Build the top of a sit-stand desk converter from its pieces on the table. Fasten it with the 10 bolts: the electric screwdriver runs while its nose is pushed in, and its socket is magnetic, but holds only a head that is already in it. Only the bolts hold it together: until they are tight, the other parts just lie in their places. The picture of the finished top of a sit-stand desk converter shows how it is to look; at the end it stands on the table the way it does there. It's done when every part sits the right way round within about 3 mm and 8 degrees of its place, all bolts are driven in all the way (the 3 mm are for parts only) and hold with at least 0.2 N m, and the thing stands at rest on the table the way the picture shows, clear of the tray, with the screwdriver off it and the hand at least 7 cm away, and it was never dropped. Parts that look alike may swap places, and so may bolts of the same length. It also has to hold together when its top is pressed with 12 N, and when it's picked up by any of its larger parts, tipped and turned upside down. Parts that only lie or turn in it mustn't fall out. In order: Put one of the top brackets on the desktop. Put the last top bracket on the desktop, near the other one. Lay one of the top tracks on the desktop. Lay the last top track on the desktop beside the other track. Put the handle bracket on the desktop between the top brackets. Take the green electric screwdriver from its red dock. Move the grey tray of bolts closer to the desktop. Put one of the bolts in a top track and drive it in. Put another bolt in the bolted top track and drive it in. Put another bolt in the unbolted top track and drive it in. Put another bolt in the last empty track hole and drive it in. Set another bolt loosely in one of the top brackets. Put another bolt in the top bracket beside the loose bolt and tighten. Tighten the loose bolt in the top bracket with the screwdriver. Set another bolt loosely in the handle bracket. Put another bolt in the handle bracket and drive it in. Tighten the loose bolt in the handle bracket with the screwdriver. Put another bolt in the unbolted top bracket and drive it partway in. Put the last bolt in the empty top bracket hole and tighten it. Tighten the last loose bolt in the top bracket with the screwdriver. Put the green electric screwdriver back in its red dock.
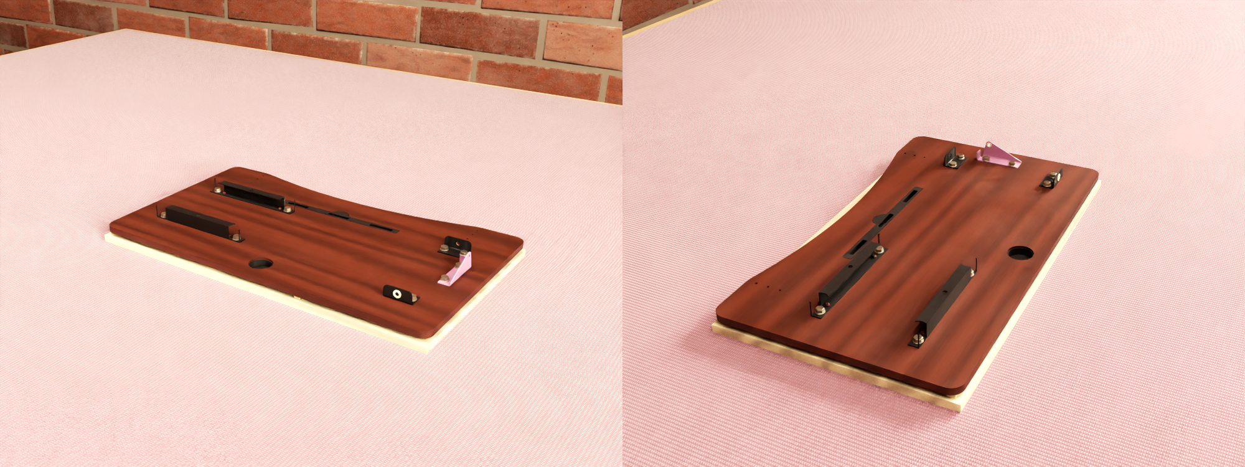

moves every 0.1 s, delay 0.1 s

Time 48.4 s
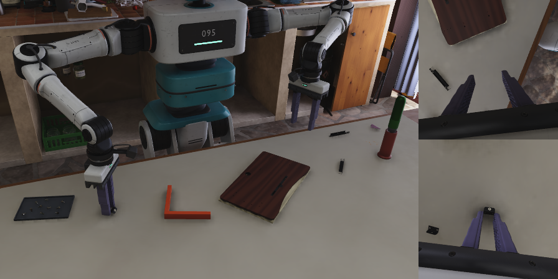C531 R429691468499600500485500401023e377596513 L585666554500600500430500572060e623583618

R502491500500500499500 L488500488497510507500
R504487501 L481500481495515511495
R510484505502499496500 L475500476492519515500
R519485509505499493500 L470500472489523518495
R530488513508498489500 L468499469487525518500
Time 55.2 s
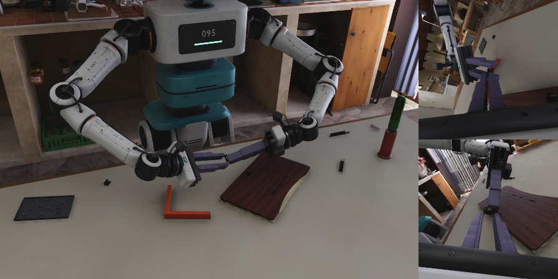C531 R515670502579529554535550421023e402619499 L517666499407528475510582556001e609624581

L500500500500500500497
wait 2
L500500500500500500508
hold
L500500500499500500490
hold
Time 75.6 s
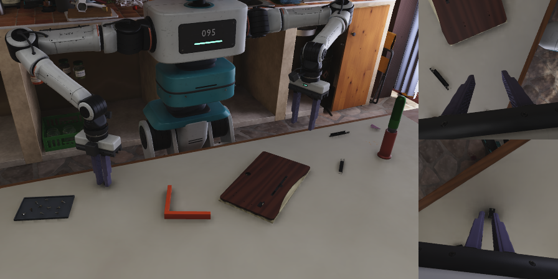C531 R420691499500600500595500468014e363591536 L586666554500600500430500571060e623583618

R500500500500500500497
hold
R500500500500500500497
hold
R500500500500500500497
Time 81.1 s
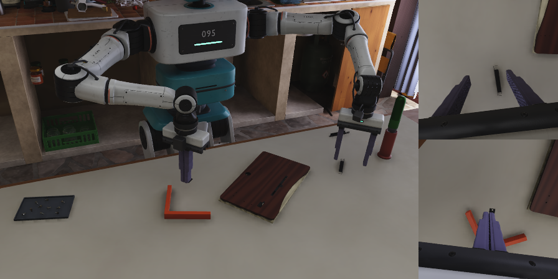C531 R491679488499600501588501452001e417602489 L620679518500600500407500538080e619586589

R550499493499503499500
R548499492500503499500
R545501493500503499500
R536505495499503499500
R525508496
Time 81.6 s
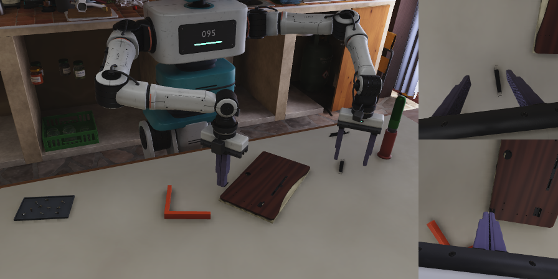C531 R514679484500600501585501447001e438603487 L620679518500600500407500538080e619586589

R514510497
R507510498
R502508499
R500506500
R500503500500501500500
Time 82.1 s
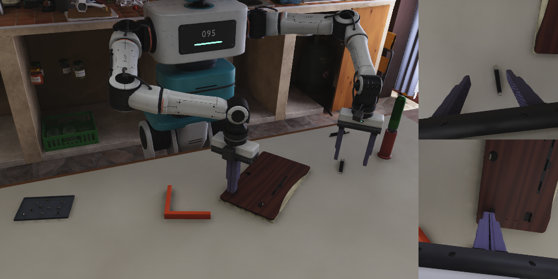C531 R520684483500600500584500446001e446606488 L620679518500600500407500538080e619586589

hold
hold
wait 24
R500501500
R500502501
R500503501500499500500
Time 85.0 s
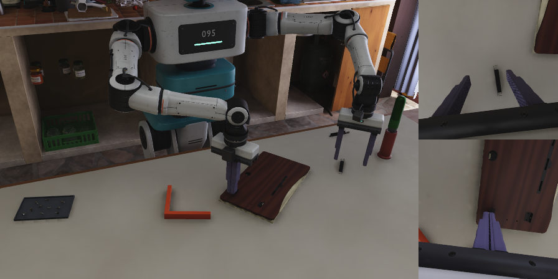C531 R520684483500600500584500446001e446606488 L620679518500600500407500538080e619586589

R500503500
R500503500
R500503500
R500503500
R500502500
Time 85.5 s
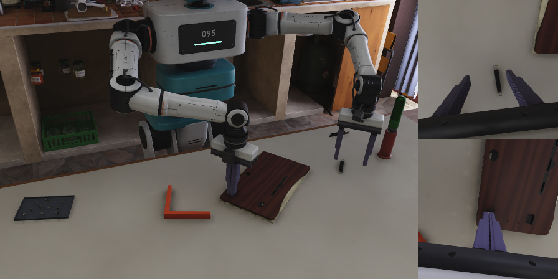C531 R520686484500600500584500446001e446607488 L620679518500600500407500538080e619586589

R500502500
hold
R500501499
R500501499
R500501500
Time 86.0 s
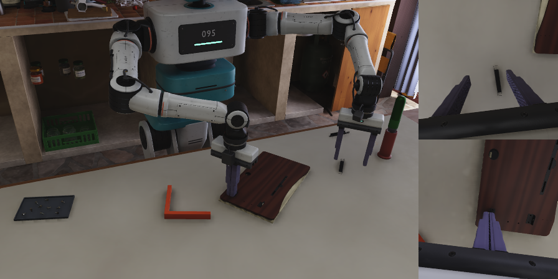C531 R520687483500600500584500446001e446608488 L620679518500600500407500538080e619586589

hold
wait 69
R500501500500500500509 L500500500500500500460
L500501502500500500460
L500503506500500500460
L500507513500499500465
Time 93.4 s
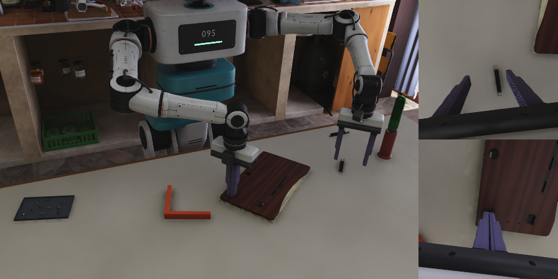C531 R520687483500600500584500446001e446608488 L620679518500600500407500538070e619586589

R500500500 L499511520
R500498500 L499512524
R500496500 L499512524500499500500
R500492500 L499510519
R498487500 L499507513
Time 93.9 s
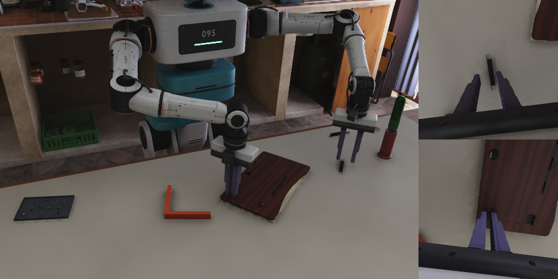C531 R520686483500600500584500446009e446607488 L620685530500600499407500536035e622588600

R492484501500503500500 L500503507
R484482503500507500540
R474483504500511500540 L500500500
R465486504500514501540
R459489506500516501540e460491500
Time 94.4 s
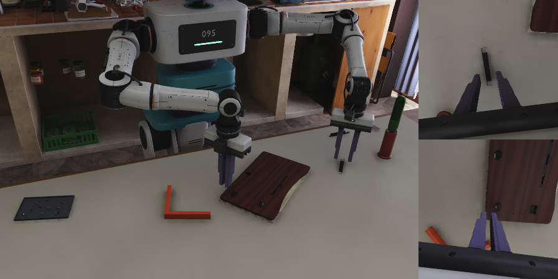C531 R511677485500600499577499436009e434603487 L620687533500600500407500536035e622588601

R455491507500518500540
R452492507501519500523
R452492508501519501500
R452492508501519501500
R451492508501519501500
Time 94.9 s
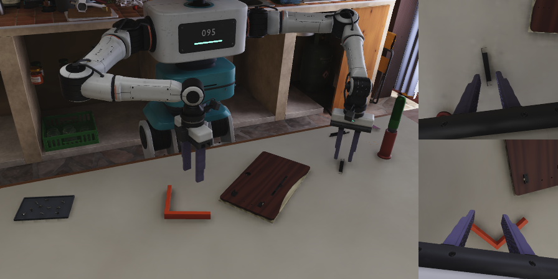C531 R488672489500600499553499415060e413600490 L620687533500600500407500536035e622588601

R451492508501519501500
R453492507500519501500
R458493506500517501500
R464494505501515500500
R473496504501511500500
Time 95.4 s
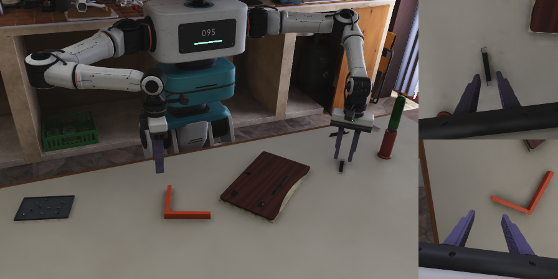C531 R460668494500600499517499401060e384596506 L620687533500600500407500536035e622588601

R482497503500507501500
R491498502500504501500
R497499500
hold
hold
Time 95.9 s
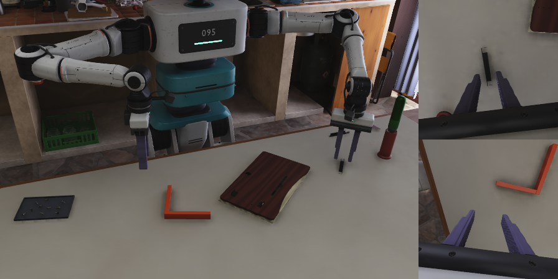C531 R453666495500600499507499400060e380595510 L620687533500600500407500536035e622588601

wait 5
L500500500500500500497
L500501500500500500508
L500503500
L500505500
L500506500500500500497
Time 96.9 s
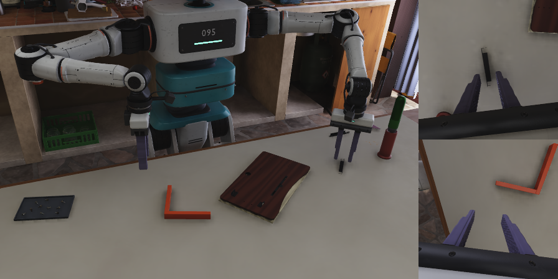C531 R453666495500600499507499400060e380595510 L620687532500600500407500536033e622588601

L500507500
L501507501
L501506501500500500497
L500504500
L500502500500500500497
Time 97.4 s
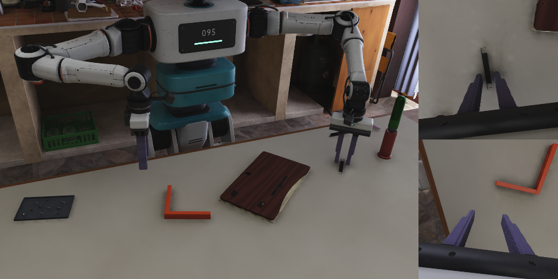C531 R453666495500600499507499400060e380595510 L620691533500600500407500536026e622589600

L500501500
L500500500500500500497
hold
L500500500500500500497
hold
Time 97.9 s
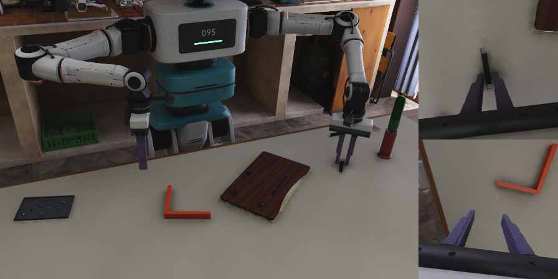C531 R453666495500600499507499400060e380595510 L620691533500600500407500536017e622590600

L500500500500500500497
hold
L500500500500500500497
hold
L500500500500500500497
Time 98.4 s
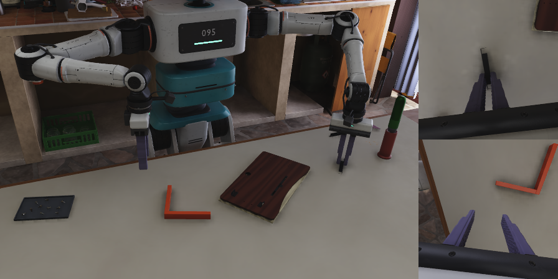C531 R453666495500600499507499400060e380595510 L620691533500600500407500536011e622590600

hold
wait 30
L500499500500500500497
L500496500
R503500501501498499495 L499491500
R509499502501493498500 L498487499
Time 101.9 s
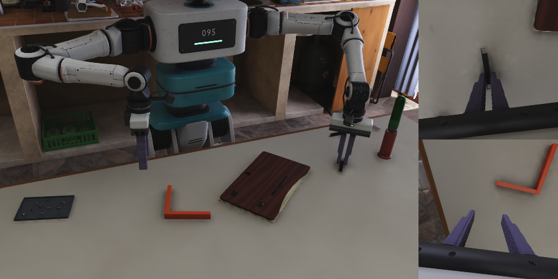C531 R454666495500600500508500400060e380595510 L620690533500600500407500536011e622589600

R519498503501486495500 L492485498499498502500
R530497504502479491500 L483484497499495505500
R540496506502473488495e513500488 L473484494498492507500
R548495507501467486500 L463487491497490510500e500497503
R552493507500464484495 L456490490496488512500
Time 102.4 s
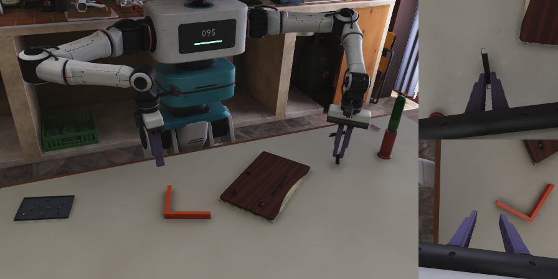C531 R469665497514599505544498410049e387596503 L610682531492600497404493528011e623587603

R553493507498464482500 L451490488496487513500
R552495508496465481495 L449492489497487514500
R552494508494466480500 L450490488498487515500
R552494509493466479495 L450490487498487515500e500500496
R552493508491467478500e521514491 L450490488498487515500
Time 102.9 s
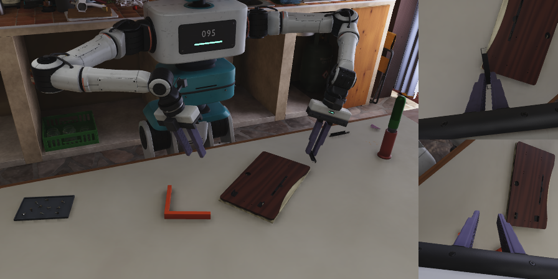C531 R499661501539590517586470459034e399600496 L583676525469594487405469504011e622588602

R551493507489469478495 L450490489499487515500
R550494507487471478500 L451491490500488516500e499504493
R547496507487474479495 L451489488500488516500
R542501508489480482500 L451490488501489516500
R533505508493486487495 L455491489501490515500
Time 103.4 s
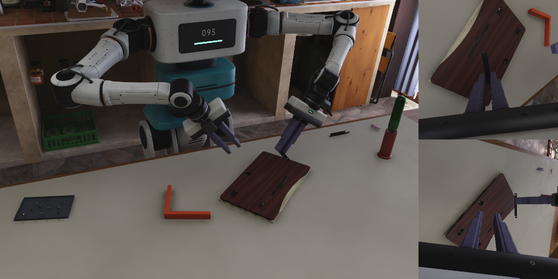C531 R524658504559577526576437513024e409607492 L558671519450583477417446484011e622589599

R523508506495492493500 L461491491501491513500
R515509505497497497497 L470493494501493510500
R508508503 L479495496501496507500
R504505501 L488497498500498505500
hold
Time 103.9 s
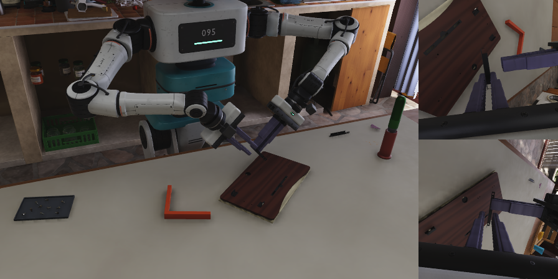C531 R536662507564571529565430530016e418613491 L538667516437572472434431471011e621592593

L500500500
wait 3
R500500501
hold
R500500500
hold
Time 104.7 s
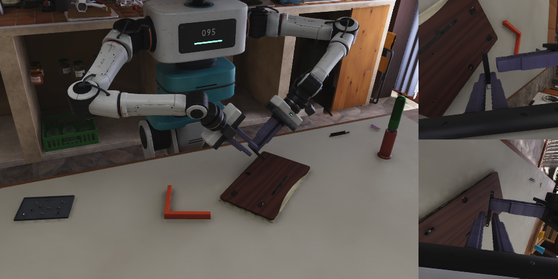C531 R536663508564571528565430529016e418614491 L537667515435570471436429471011e621593593

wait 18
R501501500
R502502501
R504503502
R506504502
R506506502501500499500
R506506502
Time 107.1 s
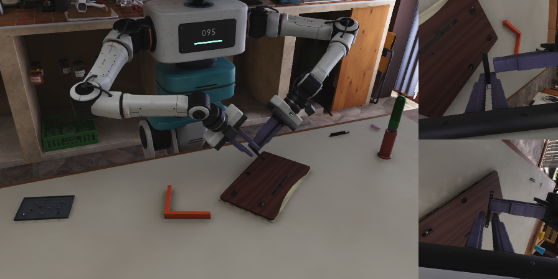C531 R538664508564571529565430529016e420614491 L537667515435570471436429471011e621593593

R506505502
R505504502
R503503501
R501502501
R501501501
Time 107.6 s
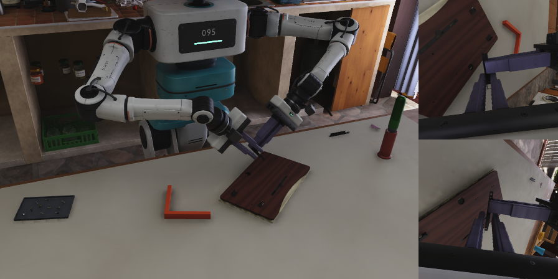C531 R541667509565570529564429529016e422616491 L537667515435570471436429471011e621593593

R501501500
hold
R500500500
R500500500500500500497
R500500500500500500508
hold
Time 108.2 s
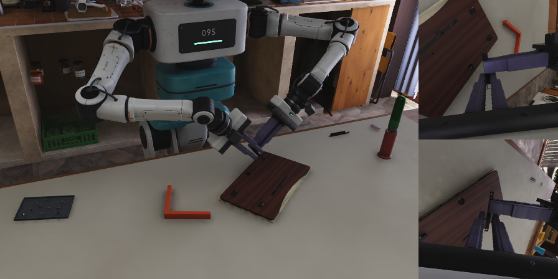C531 R541667509565570529564429529016e422617491 L537667515435570471436429471011e621593593

hold
R500500500500500500497
hold
hold
R500500500500500500497
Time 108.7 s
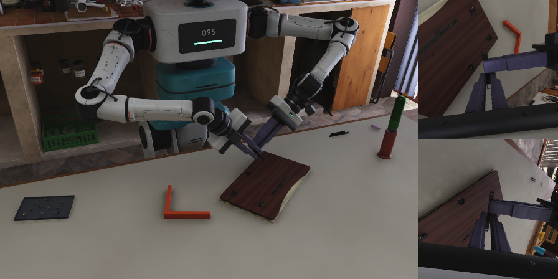C531 R541667509565570529564429529010e422617491 L537667515435570471436429471011e621593593

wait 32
R500500500500500500497 L500500500500500500510
hold
hold
hold
hold
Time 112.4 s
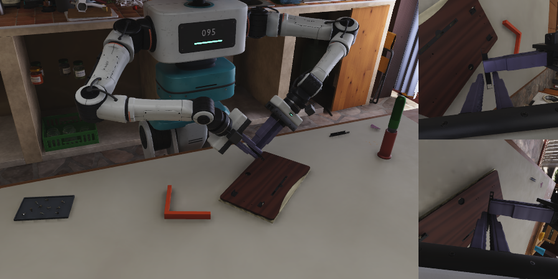C531 R541667509565571529564429529007e422617491 L537667515435571471436429471021e621593593

hold
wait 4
L501499501
L503497502
L506493503
L510490506499501499500
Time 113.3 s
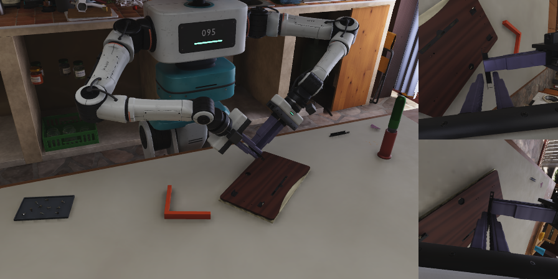C531 R541667509565570529564429529006e422617491 L538666516435571471436429471021e621593594

L517490510498503497500
L524493515497506494500
R501501501500501502500 L530498520495510490540e503493525
R502502503501504505500 L536504526493515487540
R503504506502508510500 L540508529492518485540
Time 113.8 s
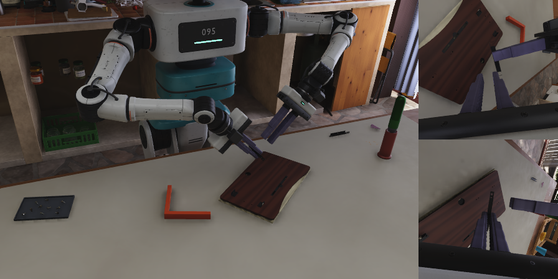C531 R541667509564572528566430527006e423616491 L551662524441576473425436485021e623590605

R505508508503512516500 L542511531492520483540
R507509510504518521500 L544511531493521483534
R508511512504522525500 L544510532494522484500
R509512514502525526500 L545510532495522484500
R509512514500527525500 L545511532496523484500
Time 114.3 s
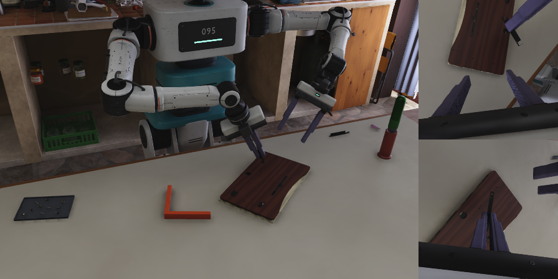C531 R546673516537592516593463493006e447608489 L578669542459589482411465530080e622591626

R508511513498527523500 L545511532497524484500
R507511513497527522500 L544511532497524485500
R506511512496524518500 L544510532498524486500e493506523
R504512509496518514500e538496519 L545509532500524486500
R503513505497512509500 L544508531501525486500
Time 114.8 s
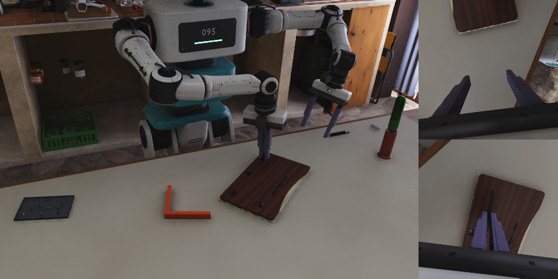C531 R549679522506600502588495454006e472605496 L600674558477597490426489566080e620592637

R502512503498506504500 L544508531502525487500
R500511502499502502500 L541509530502524488500e493505516
R500507500500501500500 L536508525502521490500
R500504500 L528506520503516492500
L519503514502511494500
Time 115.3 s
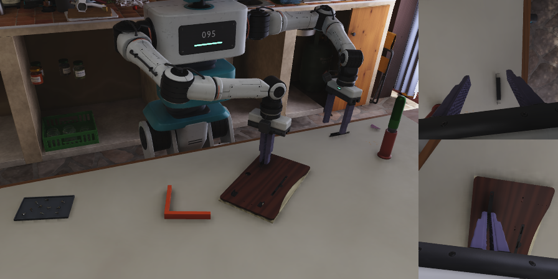C531 R550684523499600499584500446006e479606500 L623678574496600498459500591080e616594647

L511502508501506497500
L505501503501502499500
hold
hold
L499500500
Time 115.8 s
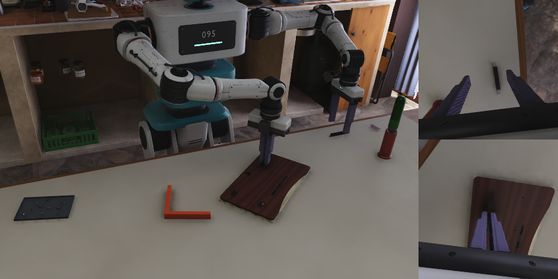C531 R550684523500600499584500446006e479606500 L627679576500600500467500594080e615594649

hold
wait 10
R500501500
R500502500
R500503500
R500503500
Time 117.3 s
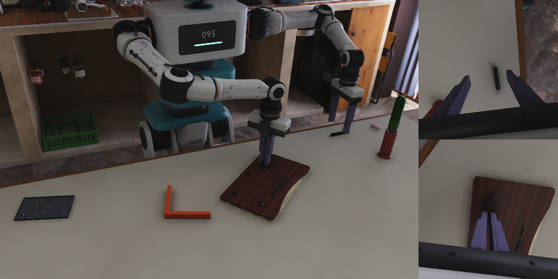C531 R550685523500600499584500446006e479607500 L627679576500600500467500594080e615594649

R500504501
R500504501
R500503500
R500502500
R500502500
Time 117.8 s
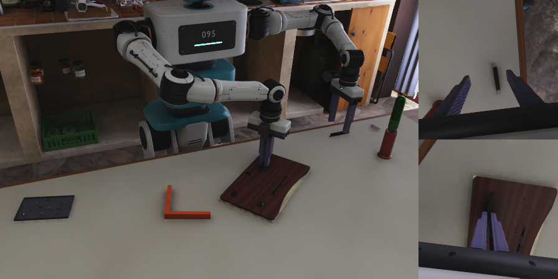C531 R550687523500600499584500446006e479608501 L627679576500600500467500594080e615594649

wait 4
R500501501
hold
hold
R499500500
hold
R500501499
hold
hold
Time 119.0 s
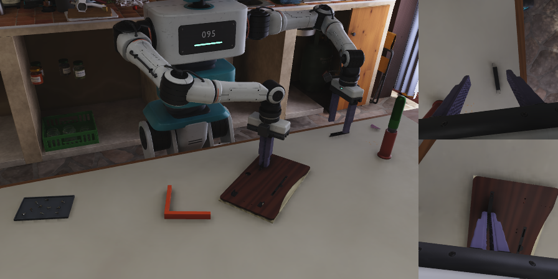C531 R550687523500600500584500446006e479608501 L627679577500600500467500594080e615594649

R500501500
hold
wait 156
R500501500499500500510 L500501501500500500460
L500504502500500500460
L500507505500500500460
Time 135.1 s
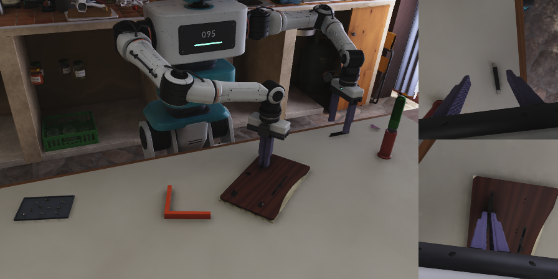C531 R550687523500600499584500446006e479608501 L627679577500600500467500594080e615594649

L501510507500499500500
R501499500 L501513508500499500460
R501497500 L501516508500499500480
R500493500 L500516507
R498488500 L500513505500499499500
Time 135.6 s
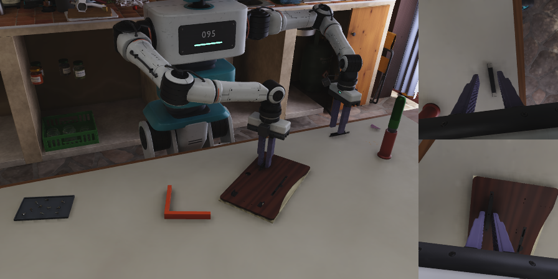C531 R550687523500600499584500446016e479607501 L627686581500600500466500594040e614594650

R493485498500502500500 L500510503
R487483495500504500500 L500508501
R478484493501506500540 L500505500
R468487489501509501540 L500503500
R461490487500511501540
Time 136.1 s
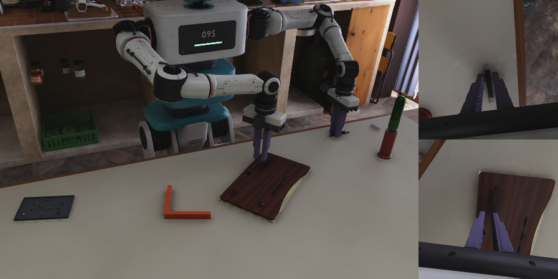C531 R542678521500600499580499440016e470603494 L627691582500600500465500594021e614594650

R457493486500512500540 L500501500
R455494486500513500533
R453494486501513501500
R453494486501513501500
R453494485500513501500
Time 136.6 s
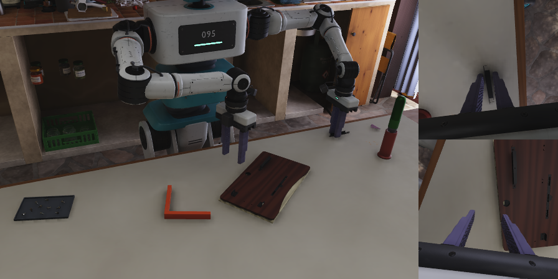C531 R520675514500600499565499424060e450601487 L627691582500600500465500594021e614594650

R452494485500513501500
R452494485500513501500
R453495485500513501500
R454495485501512501500
R454494485501512501500
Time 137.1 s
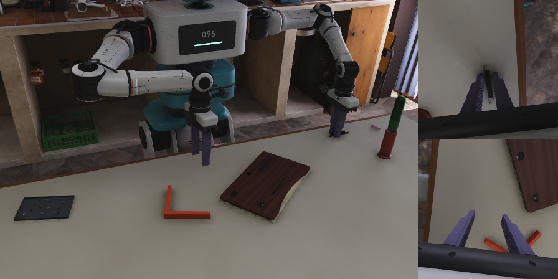C531 R491671506500600499542499409060e414598489 L627691582500600500465500594021e614594650

R454494485500513501500
R454494485500513501500
R454494485500513501500
R457495487500512501500
R463495489500510501500
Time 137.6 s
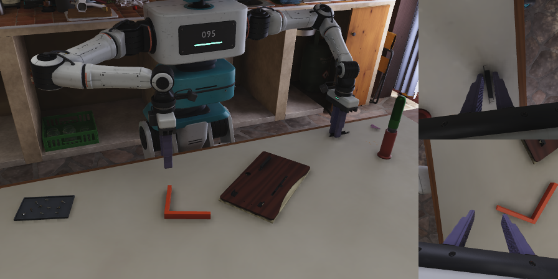C531 R467668499500600500520500402060e392596499 L627691582500600500465500594021e614594650

R472496491500507501500
R481498494500505500500
R489499496500503500500
R496500499500501501500
hold
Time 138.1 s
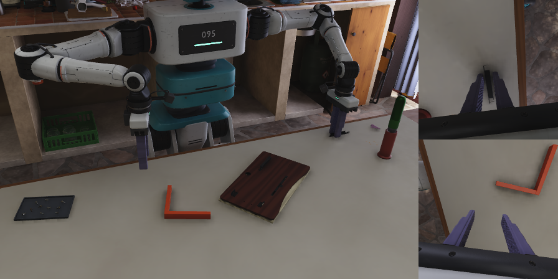C531 R453666495500600500508500400060e380595510 L627691582500600500465500594021e614594650

hold
hold
L500500500500500500497
L500500500500500500496
L500500500500500500508
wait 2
L500500500500500500497
